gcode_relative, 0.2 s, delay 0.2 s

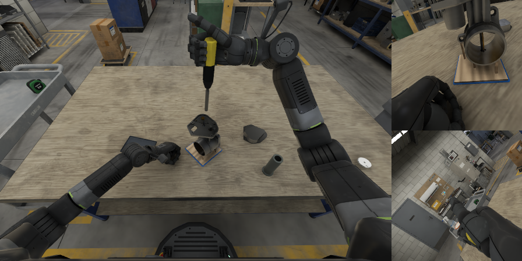R 449 16 1240, -57 82 -1, 82 57 -1, 0, tips 66 95 80, 22 47 75, 5 45 75, -12 45 75, -29 48 75. L 432 87 755, -10 -37 -93, -91 40 -6, 0, tips 19 -40 105, 19 -54 106, 7 -45 63, -10 -43 56, -22 -42 51. Base. Head 0 50. Camera 78 0 1409, 63 0 -78, 0 -100 0

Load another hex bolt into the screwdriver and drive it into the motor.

T2 G91 G1 X0.2 Y0.3 Z5.1
